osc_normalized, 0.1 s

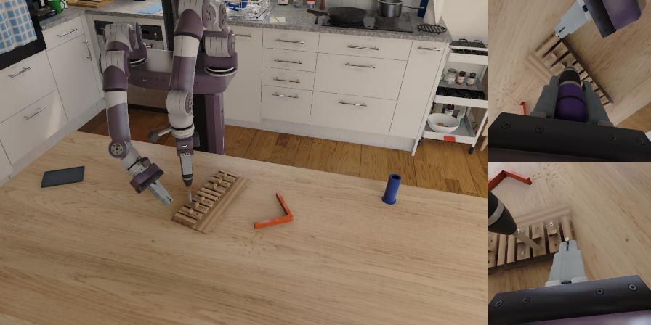R 565 145 71, 23 73 -65, 95 -32 -3, 2. L 511 203 179, 0 0 -100, -90 -43 0, 35. Base. Camera 1396 602 876, -79 -19 -58, -23 97 0

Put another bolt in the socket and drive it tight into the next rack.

[0.015, 0.050, -0.053, 0.002, -0.017, 0.000, 1.00, 0.001, 0.007, -0.001, 0.000, 0.000, 0.000, 0.45, 0.000, 0.000, 0.000]
